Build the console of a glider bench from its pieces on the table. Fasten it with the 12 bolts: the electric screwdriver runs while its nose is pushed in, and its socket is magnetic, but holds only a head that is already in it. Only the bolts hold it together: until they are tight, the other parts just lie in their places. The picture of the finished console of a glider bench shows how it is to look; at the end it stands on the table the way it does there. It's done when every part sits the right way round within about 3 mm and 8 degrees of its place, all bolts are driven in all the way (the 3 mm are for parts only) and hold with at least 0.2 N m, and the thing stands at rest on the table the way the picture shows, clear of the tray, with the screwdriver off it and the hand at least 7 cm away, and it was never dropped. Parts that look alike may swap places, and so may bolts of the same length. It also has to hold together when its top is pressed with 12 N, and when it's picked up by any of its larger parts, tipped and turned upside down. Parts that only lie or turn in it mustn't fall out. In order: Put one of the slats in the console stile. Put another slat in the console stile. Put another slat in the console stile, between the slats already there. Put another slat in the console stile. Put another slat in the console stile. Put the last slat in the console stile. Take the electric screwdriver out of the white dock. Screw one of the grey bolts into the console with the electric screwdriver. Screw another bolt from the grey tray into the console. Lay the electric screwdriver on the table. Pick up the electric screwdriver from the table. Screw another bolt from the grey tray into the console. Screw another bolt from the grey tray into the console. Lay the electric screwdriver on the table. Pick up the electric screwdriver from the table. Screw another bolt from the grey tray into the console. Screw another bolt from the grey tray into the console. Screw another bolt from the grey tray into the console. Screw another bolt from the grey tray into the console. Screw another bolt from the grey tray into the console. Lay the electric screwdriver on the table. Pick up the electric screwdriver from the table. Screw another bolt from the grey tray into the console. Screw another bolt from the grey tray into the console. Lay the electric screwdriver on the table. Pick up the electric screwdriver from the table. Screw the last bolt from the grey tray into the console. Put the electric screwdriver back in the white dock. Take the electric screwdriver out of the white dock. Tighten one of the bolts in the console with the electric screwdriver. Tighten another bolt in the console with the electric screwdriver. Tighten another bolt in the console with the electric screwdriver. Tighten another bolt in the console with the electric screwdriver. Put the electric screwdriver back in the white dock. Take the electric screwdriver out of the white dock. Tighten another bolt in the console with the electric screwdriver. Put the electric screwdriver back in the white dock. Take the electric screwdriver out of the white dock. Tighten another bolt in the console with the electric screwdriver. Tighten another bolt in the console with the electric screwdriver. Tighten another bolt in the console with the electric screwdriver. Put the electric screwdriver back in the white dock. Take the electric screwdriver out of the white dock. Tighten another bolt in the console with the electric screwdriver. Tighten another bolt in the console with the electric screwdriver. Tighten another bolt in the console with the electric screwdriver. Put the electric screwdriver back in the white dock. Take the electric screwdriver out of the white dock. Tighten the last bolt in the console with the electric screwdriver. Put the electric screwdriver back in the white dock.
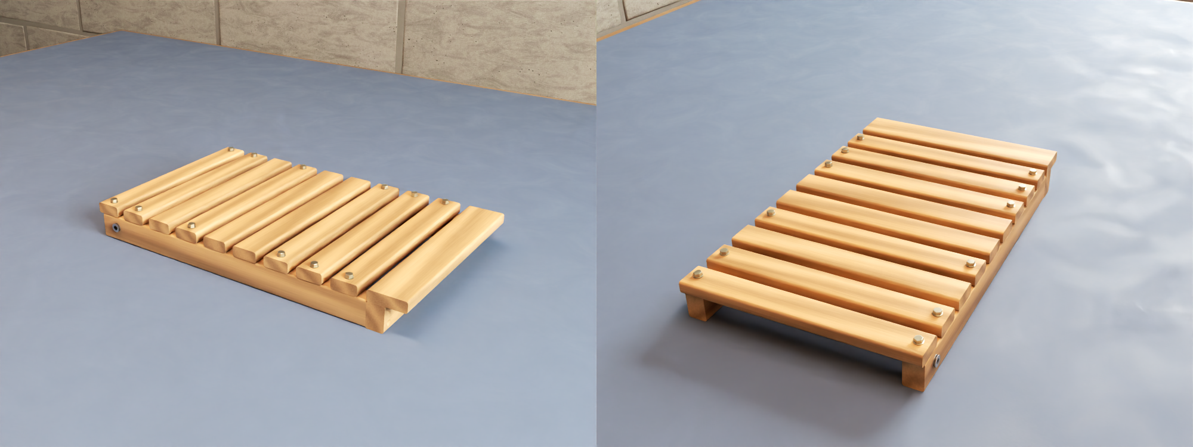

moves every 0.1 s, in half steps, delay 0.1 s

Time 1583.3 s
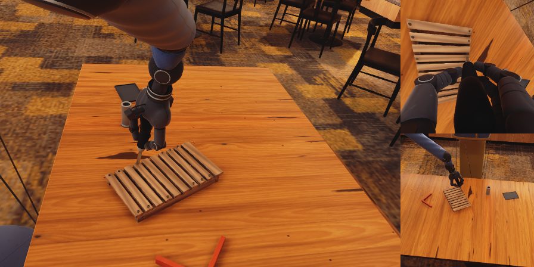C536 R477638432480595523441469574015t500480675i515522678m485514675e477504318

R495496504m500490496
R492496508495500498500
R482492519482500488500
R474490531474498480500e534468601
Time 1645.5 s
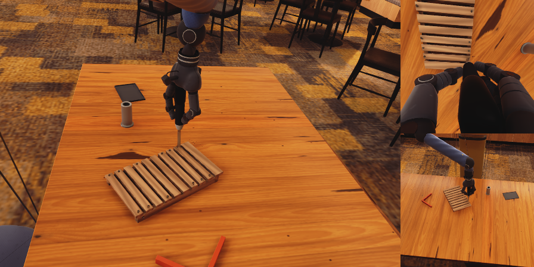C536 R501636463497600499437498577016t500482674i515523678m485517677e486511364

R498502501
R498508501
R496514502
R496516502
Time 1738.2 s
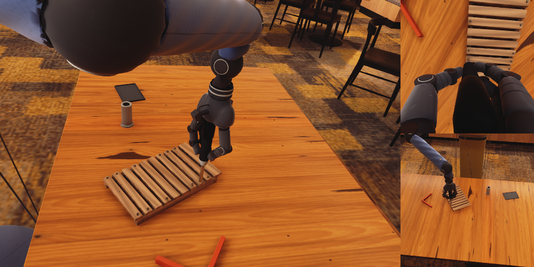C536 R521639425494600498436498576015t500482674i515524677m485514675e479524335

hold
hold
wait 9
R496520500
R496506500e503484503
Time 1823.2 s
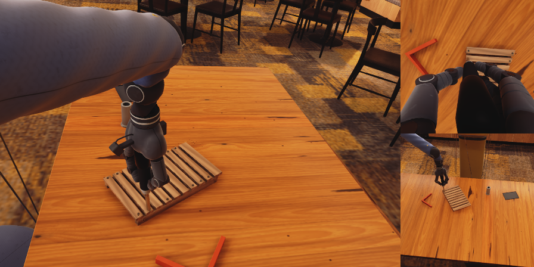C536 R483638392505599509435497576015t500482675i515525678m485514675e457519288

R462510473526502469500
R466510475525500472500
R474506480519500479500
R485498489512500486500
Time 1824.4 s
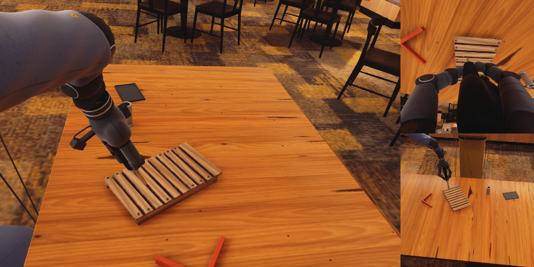C536 R471627401526593526435497576015t500482675i515524678m485514675e442520271

R474456602495500504500
R473466605494500507500e594490625
R475480604491500510500
R478484603491500510500i500480493
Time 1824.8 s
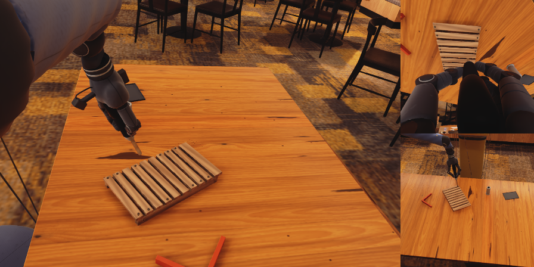C536 R466620423522595524435497576015t500482675i515524678m485514675e462520295

R479486604491500510500
R480490606489500511500e559490644
R480490606489500511500e554472647
R479490604489500511500e546450644
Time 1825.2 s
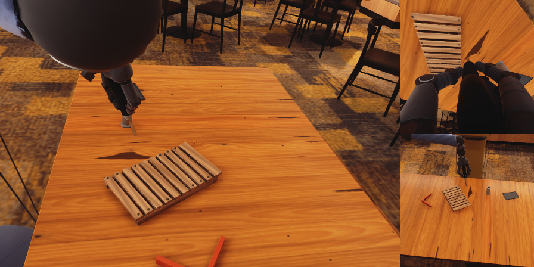C536 R462618449514598516435497576015t500482675i515524678m485514675e481516335

R478490603489500511500e537430643
R481488604491500510500e527428641
R481492604491500510500e517432636
R480492602491500510500e506456628
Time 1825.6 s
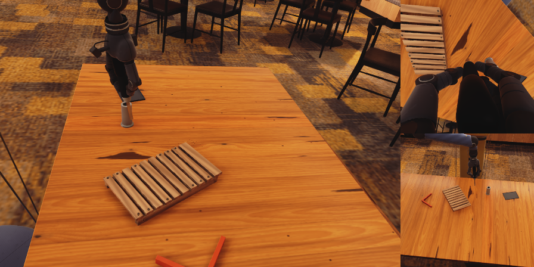C536 R457617471506599508435497576015t500482675i515524678m485514675e488501368

R482490606493500509500e497458625
R478498603492498512500e490464626
R483494603493498509500
R481506593493500509500e481504604
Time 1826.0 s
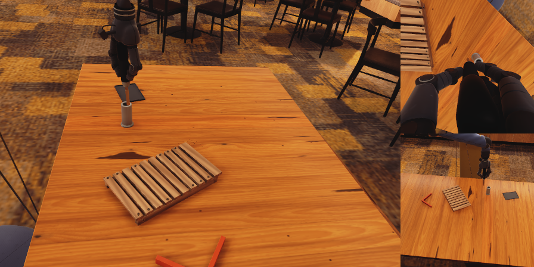C536 R454617491499600503435497576015t500482675i515524678m485514675e487494390

R486510569494500507500e481484584
R493522534e488482549
R496522506
R501502497
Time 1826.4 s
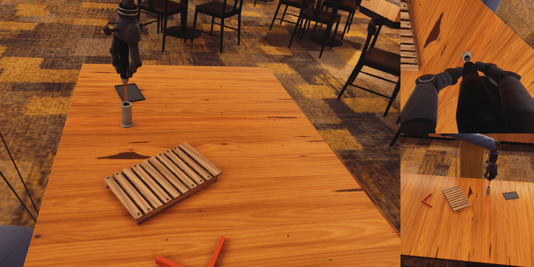C536 R452622503495600498435498576015t500482675i515524678m485514675e483492409

hold
hold
hold
hold
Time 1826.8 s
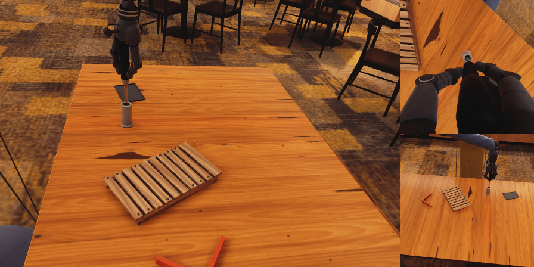C536 R452622502495600499435497576015t500482675i515524678m485514675e483492409

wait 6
Rm500491497
hold
Rt500518492
hold
hold
hold
R496498502
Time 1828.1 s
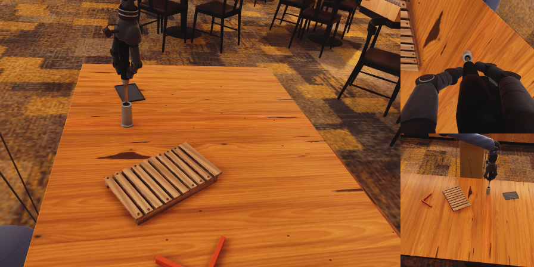C536 R452622503495600499435497576015t500482675i515524678m485514676e483492408

R499512503
R499526503499500503500
R501540502
R500550500
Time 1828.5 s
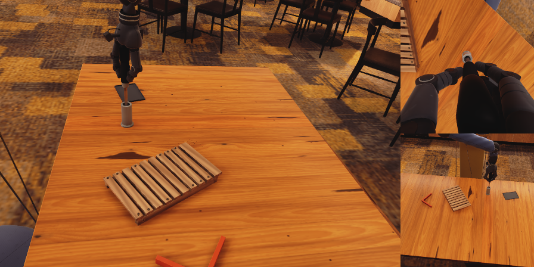C536 R452626503494600499435497576015t500482675i515524678m485514676e483495409

R498556501
R496554502e495538509
R496542502
R498530501
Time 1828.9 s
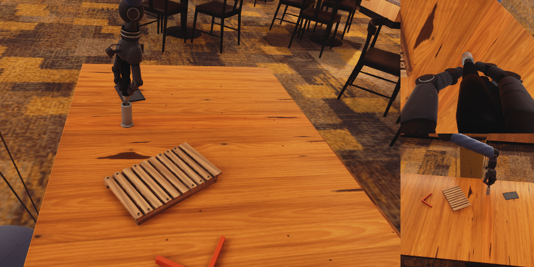C536 R452640503493600499435497576015t500482675i515524678m485514676e482505411

R498520501
R498514501t500514495i500484495m500493498
R498506501t500505498i500495498m500498499
Rt500499500i500501500m500501500
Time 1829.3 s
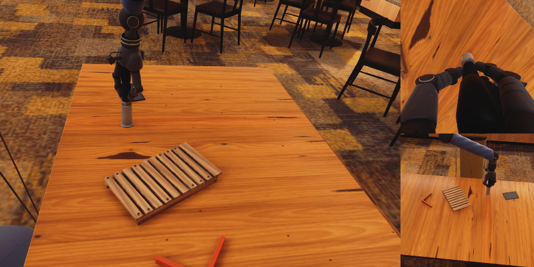C536 R452644503494600499435497576015t500482675i515525678m485514676e481508411

Rt500498500i500502500m500502500
Rt500497500i500503500m500503500
Rt500496500i500503500m500504500
Rt500492500i500505499m500510501
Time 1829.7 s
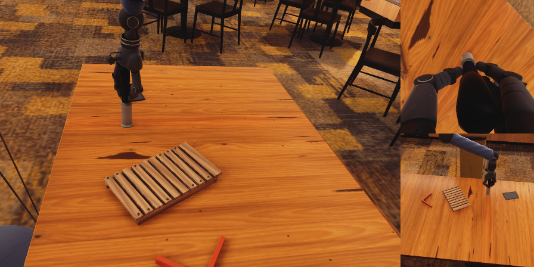C536 R452644503494600499435497576021t500478675i515528679m485516676e481508411

Rt500493501i500502500m500510502
Rt500495501i500499500m500509502
Rm500505501
Rt500495500i500502500m500507500
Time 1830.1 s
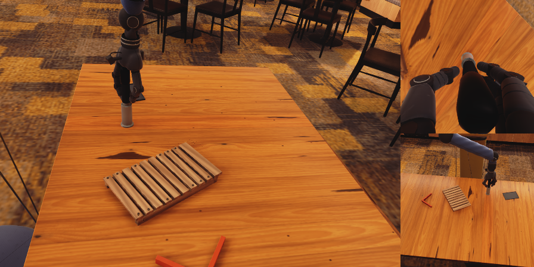C536 R452644503494600499435497576035t500471676i515529678m485527678e481508411

Rt500487500i500512500m500514500
R498498501t500483500i500516500m500517500
hold
hold
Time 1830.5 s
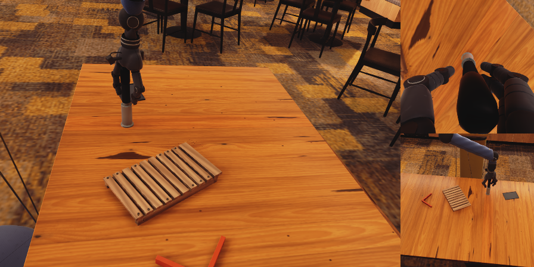C536 R452644503494600499435497576064t500456676i515542678m485543678e481508411

hold
hold
hold
Ri500501500
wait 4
R496494502
R492484501500500496500
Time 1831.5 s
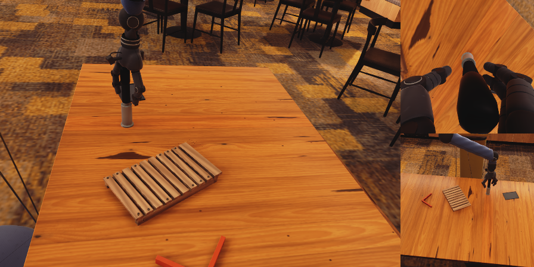C536 R452643503494600499435497576069t500454676i515545678m485545678e481508411

R489478500502500490500
R488478498502500490500
R491482499
R494490501
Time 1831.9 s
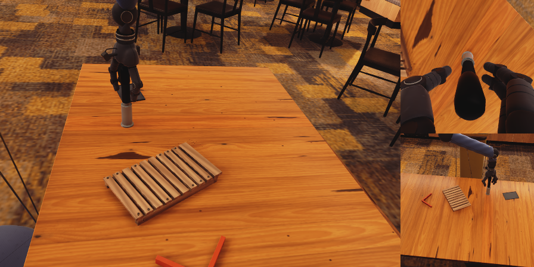C536 R451640503499600500435499576069t500454676i515545678m485545678e482505411

hold
hold
hold
hold
hold
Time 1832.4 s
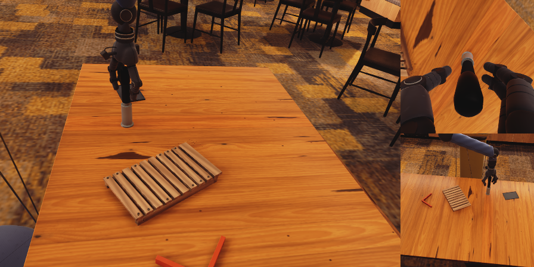C536 R450639503499600500435499576069t500454676i515545678m485545678e482504411

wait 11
Rt500501500i500499500m500499500
R498504501499500498500t500509500i500491500m500491500
R500516500t500503500i500497500m500498500e499506507
R502522499501500497500t500509499i500493499m500493499
R500518500501500497500t500518496i500486497m500486497
